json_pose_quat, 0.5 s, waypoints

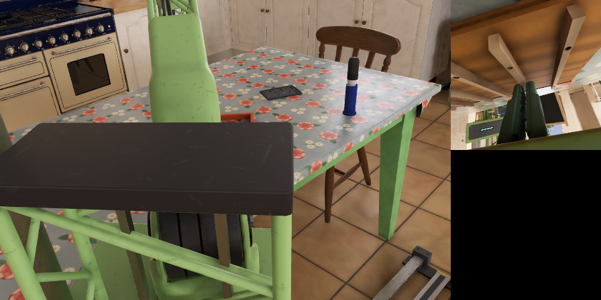R 611 101 19, -59 -38 -71, 55 -84 0, 4. Base. Camera -398 -136 633, 85 16 -50, 14 -99 -7
{"arm": {"position": [0.611, 0.101, 0.019], "rotation": [0.108, 0.886, 0.264, -0.364], "gripper": 0.004}, "base": [0.000, 0.000, 0.000]}

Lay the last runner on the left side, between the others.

{"arm": {"position": [0.611, 0.101, 0.014], "gripper": 0.000}, "base": [0.000, 0.000, -0.001]}
